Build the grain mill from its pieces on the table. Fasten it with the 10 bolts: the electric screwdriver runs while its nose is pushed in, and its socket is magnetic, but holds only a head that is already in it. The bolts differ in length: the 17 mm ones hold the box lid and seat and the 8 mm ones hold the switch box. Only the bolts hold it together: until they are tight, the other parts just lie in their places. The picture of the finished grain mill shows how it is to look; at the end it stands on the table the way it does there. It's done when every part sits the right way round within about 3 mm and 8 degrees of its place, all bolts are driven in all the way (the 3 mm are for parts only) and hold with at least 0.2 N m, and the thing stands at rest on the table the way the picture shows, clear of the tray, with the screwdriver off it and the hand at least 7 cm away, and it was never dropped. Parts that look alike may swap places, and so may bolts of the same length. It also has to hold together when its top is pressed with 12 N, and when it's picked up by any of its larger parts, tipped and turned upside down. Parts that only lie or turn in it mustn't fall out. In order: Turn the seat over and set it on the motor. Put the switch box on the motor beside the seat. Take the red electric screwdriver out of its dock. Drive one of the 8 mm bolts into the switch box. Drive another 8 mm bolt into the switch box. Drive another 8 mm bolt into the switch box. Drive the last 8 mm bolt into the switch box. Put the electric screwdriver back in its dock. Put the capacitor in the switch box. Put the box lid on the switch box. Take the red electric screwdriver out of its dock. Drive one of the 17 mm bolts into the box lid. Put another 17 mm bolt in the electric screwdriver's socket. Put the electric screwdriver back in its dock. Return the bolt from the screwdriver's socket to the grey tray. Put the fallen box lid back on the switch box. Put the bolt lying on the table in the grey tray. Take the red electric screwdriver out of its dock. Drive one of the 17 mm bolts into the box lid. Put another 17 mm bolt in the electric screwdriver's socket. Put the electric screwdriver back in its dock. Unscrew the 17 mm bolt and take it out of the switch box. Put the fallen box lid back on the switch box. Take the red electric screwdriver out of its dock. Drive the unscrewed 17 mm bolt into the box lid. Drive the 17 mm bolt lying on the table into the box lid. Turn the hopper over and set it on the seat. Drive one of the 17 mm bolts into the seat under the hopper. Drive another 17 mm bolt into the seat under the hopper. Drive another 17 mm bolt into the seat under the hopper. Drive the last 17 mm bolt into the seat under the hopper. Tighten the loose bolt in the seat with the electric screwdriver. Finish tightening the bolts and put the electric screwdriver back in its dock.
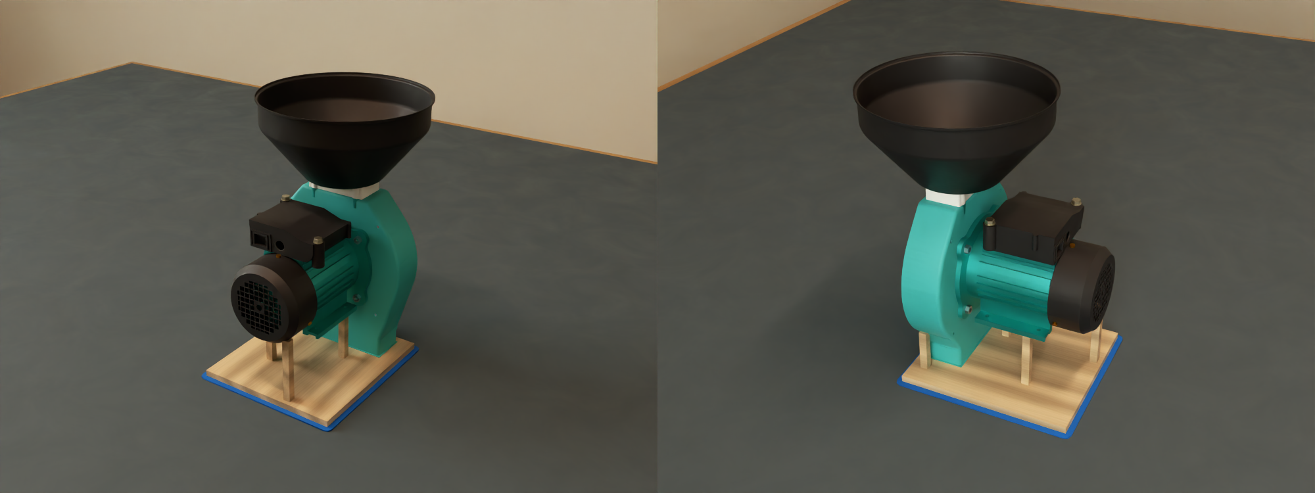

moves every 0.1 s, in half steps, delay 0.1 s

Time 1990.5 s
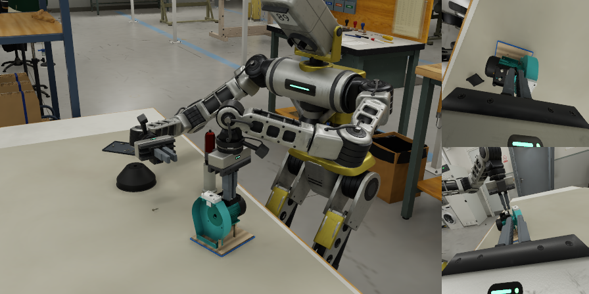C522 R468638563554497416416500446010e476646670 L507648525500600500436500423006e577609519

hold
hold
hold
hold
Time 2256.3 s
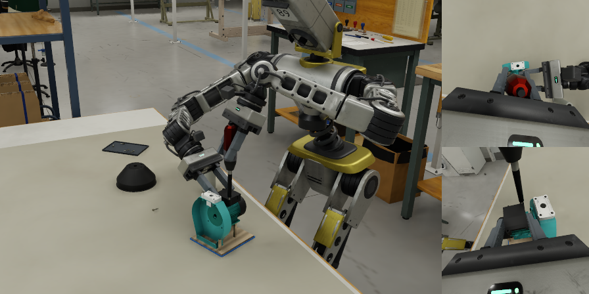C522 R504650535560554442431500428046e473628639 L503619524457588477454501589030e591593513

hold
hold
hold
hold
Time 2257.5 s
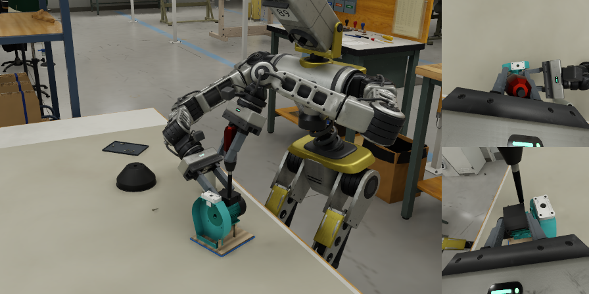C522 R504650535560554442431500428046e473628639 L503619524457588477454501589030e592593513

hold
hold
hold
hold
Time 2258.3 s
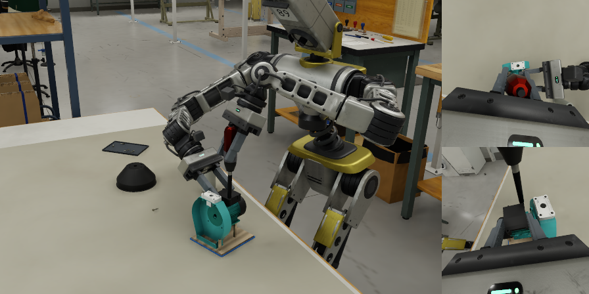C522 R504650535560554442431500428046e473628639 L503620524457588477454501589030e592593513

hold
hold
hold
hold
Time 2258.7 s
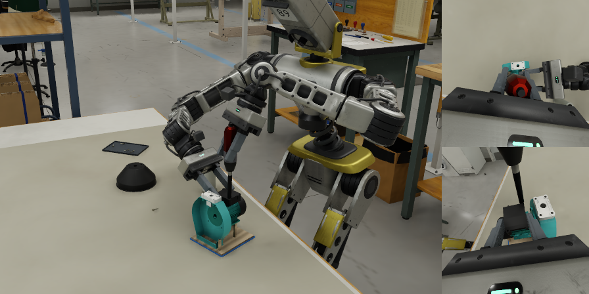C522 R504650535560554442431500428046e473628639 L503620524457588477454501589030e592593513

hold
hold
hold
hold
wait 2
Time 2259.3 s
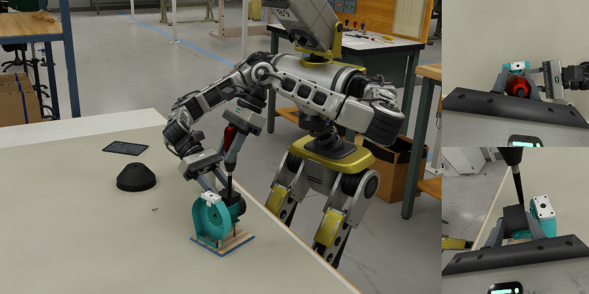C522 R504650535560554442431500428046e473628639 L503620524457588477454501589030e592593513

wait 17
L498510500
hold
L500510500
L500510500
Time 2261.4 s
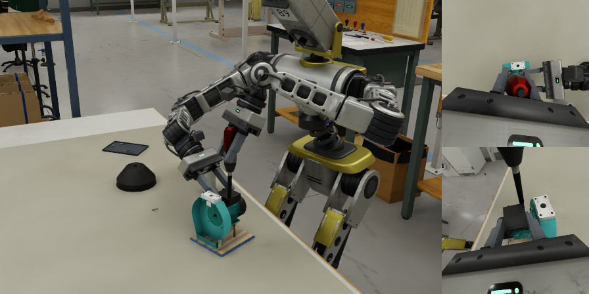C522 R504650535560554442431500428046e473628639 L503620524458588477454501589030e591593513

L500512500
hold
hold
hold
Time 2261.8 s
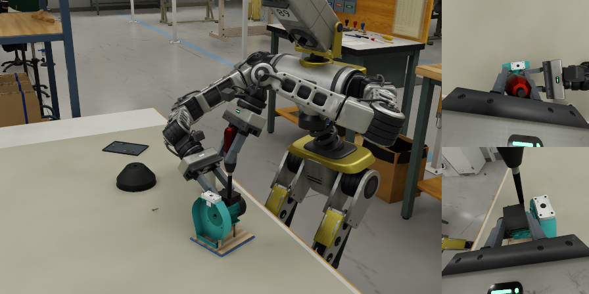C522 R504650535560554442431500428046e473628639 L503620524457588477454501589030e592594513

hold
hold
hold
hold
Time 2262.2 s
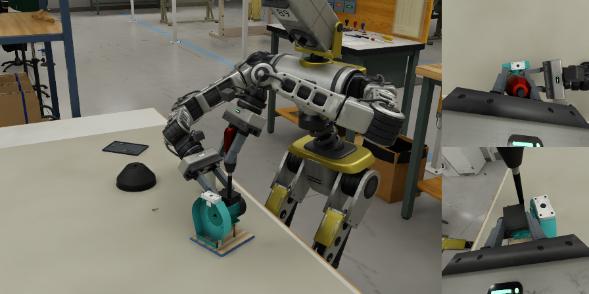C522 R504650535560554442431500428046e473628639 L503620524457588477454501589030e592594513

L500512500
hold
hold
hold
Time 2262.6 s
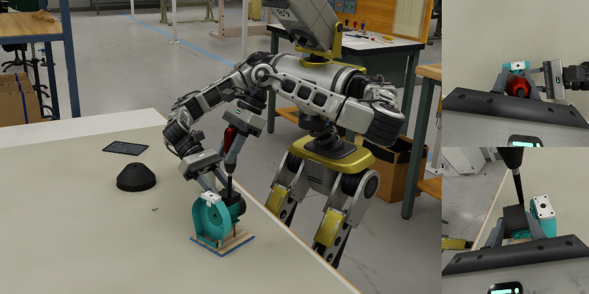C522 R504650535560554442431500428046e473628639 L503620524457587477454501589030e592594513

hold
hold
hold
hold
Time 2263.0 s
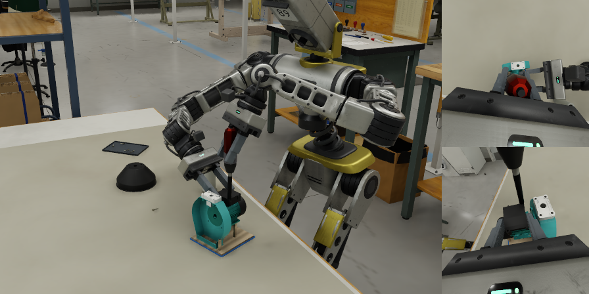C522 R504650535560554442431500428046e473628639 L503621524457587477454501589030e592594513

hold
hold
hold
hold
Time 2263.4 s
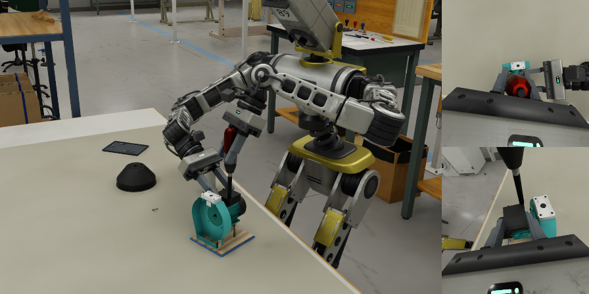C522 R504650535561554442431500428046e473628639 L503621524457587477454501589030e592594513

hold
hold
hold
hold
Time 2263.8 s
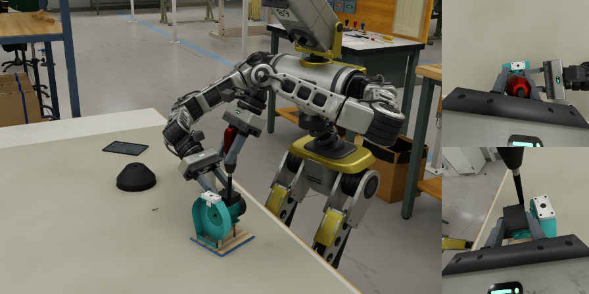C522 R504650535560554442431500428046e473628639 L503621524457587477454501589030e592594513

hold
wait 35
L500506500
L500502500
L500496500
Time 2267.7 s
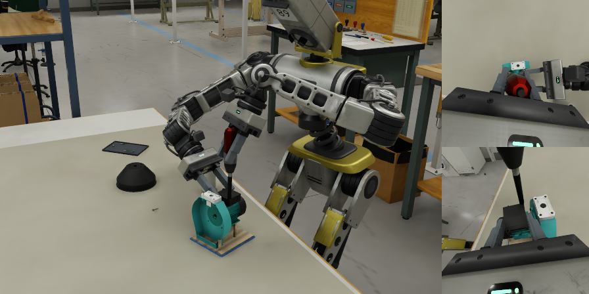C522 R504650535560554442431500428046e473628639 L503620524457588477454501589030e592594513

L500492500
L500484500
L500476500
L500480502
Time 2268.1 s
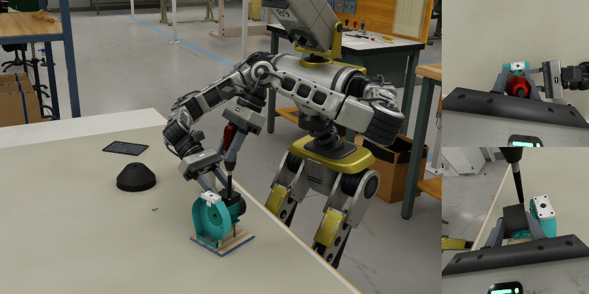C522 R504650535560554442431500428046e473628639 L503618524458588478454501589030e591592513

L500486500
hold
hold
hold
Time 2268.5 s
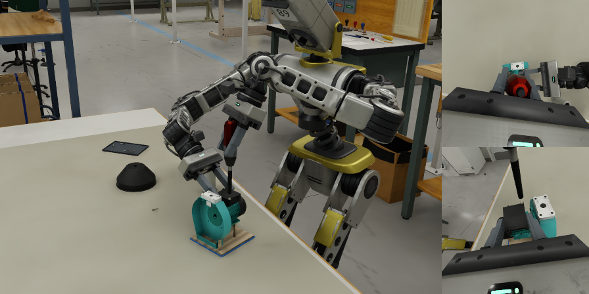C522 R504650535560554442431500428046e473628639 L503616524458588478454501589030e591592514

hold
hold
hold
hold
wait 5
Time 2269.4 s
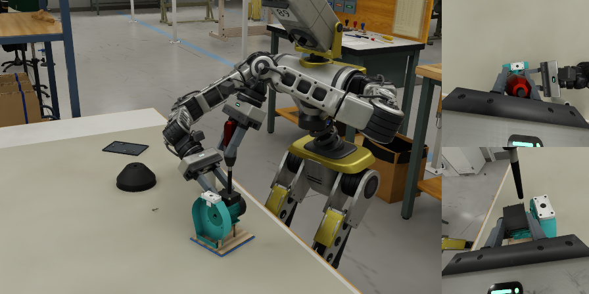C522 R504650535560554442431500428046e473628639 L503616524458588478454501589030e591592514

hold
hold
hold
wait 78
R500500500500498500514
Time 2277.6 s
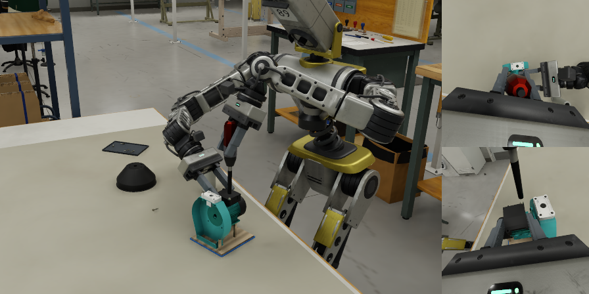C522 R504650535560554442431500428046e473628639 L503616524458588478454501589030e591592514

R500500500500498500507
hold
R500496502500500500500
R496494504
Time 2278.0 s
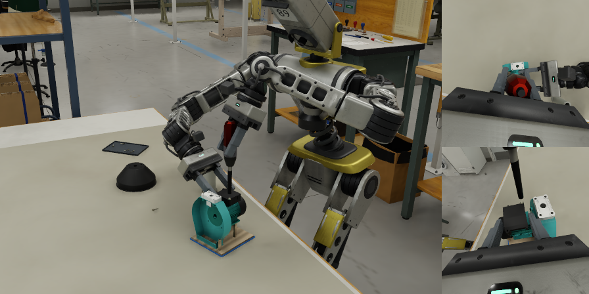C522 R504650535561554442431500427053e473628639 L503616524458588478454501589030e591592514

R491492509
R488488514
R480482518
R473478525
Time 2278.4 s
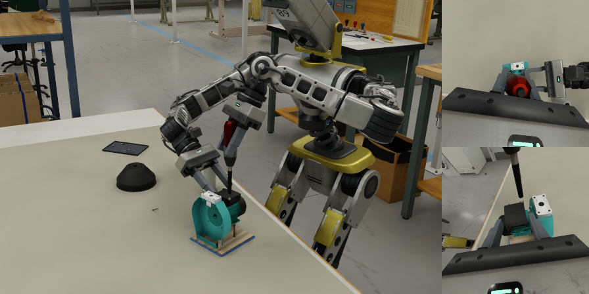C522 R502648538561554442431500428053e472628641 L503616524458588478454501589030e591592514

R471474530
R469472530
R475476523
R484484516
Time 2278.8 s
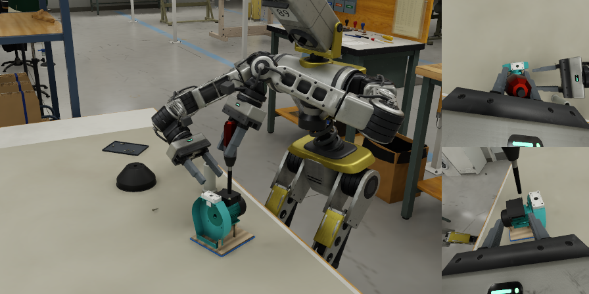C522 R495642544561554442431500428053e468625647 L503616524458588478454501589030e591592514

R493492509
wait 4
R500500500
hold
hold
hold
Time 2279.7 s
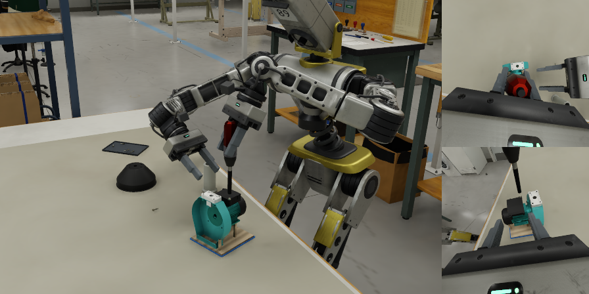C522 R494641545561554442431500427053e468624648 L503616524458588478454501589030e591592514

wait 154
R498500500498500502500
R496502502497496506500
R495504505491490513500
R493508505484482522500
R489512507481474530497
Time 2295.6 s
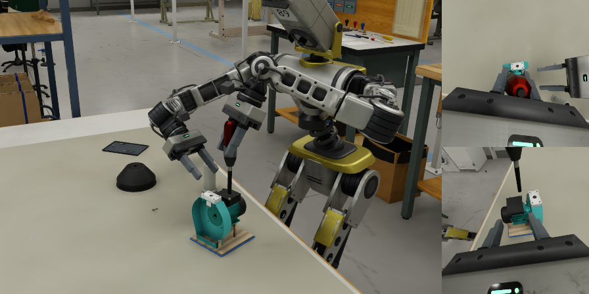C522 R493641546560556443436491424053e468624648 L503616524458588478454501589030e591592514

R485514510478468539509
R483514510475464541497e496488500
R483516510475462541500
R483516510475462541500
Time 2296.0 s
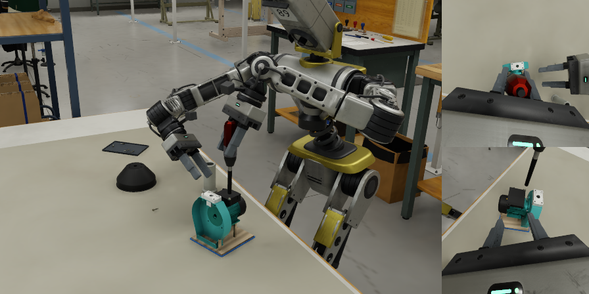C522 R489645548557563447464461415050e467623648 L503616524458588478454501589030e591592514

R485514510477460541509
R483514510477460541500
R483516510476458539497
R483516512478456539500
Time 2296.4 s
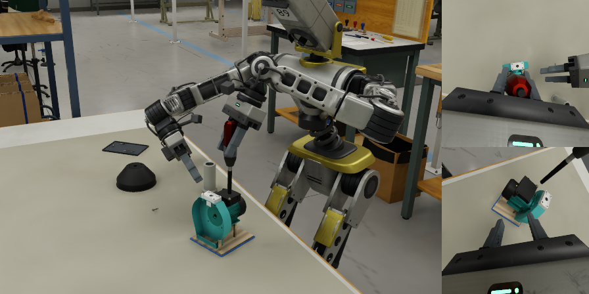C522 R486648550551571451505441420049e467622647 L503616524458588478454501589030e591592514

R483514510480456537497
R483514510480456537500
R483516512480454537497
R483516512482452536500
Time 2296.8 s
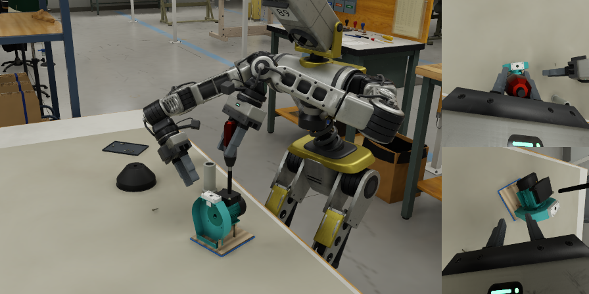C522 R482651552547576456543436436041e467622647 L503616524458588478454501589030e591592514

R483514510484452534497
R483514508484452532500
R483514510484450532497e496488498
R483514512484450532500
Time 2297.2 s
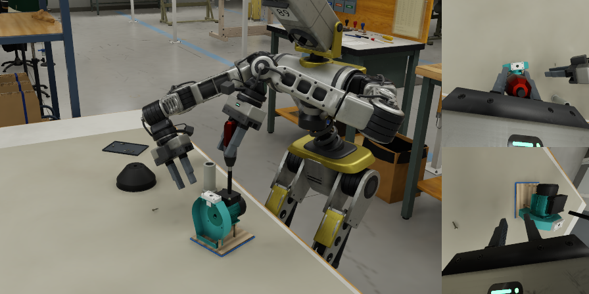C522 R478655555541583462580448472032e467620646 L503616524458588478454501589030e591592514

R481514512486450532497
R483514510488448532500
R483514510489446529497
R483514512489446527500
